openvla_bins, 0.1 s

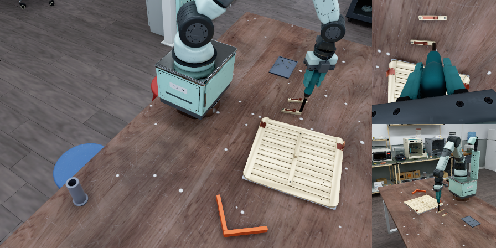R 471 -156 1148, 0 69 73, 100 -2 3, 34. Camera 903, 0 -68 -73

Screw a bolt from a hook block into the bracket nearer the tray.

128 125 125 128 128 128 0
